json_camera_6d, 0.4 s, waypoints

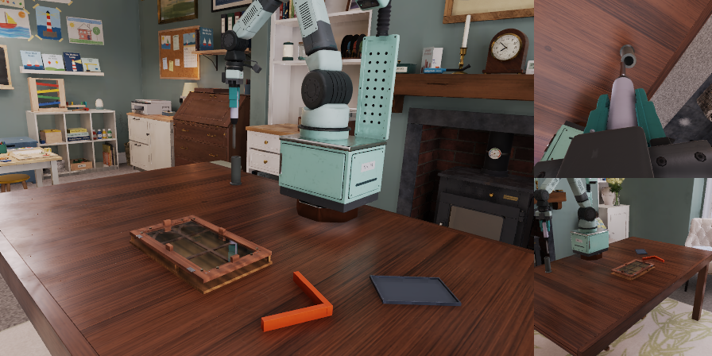R -123 -279 1403, -4 97 25, 11 -24 96, 31. Camera 395, 3 -97 -25
{"arm": {"position": [-0.123, -0.279, 1.403], "rotation": [-0.993, -0.064, 0.101, 0.113, -0.243, 0.963], "gripper": 0.031}}

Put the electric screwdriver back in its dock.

{"arm": {"position": [-0.116, -0.259, 1.423], "rotation": [-0.993, -0.063, 0.100, 0.112, -0.244, 0.963], "gripper": 0.000}}
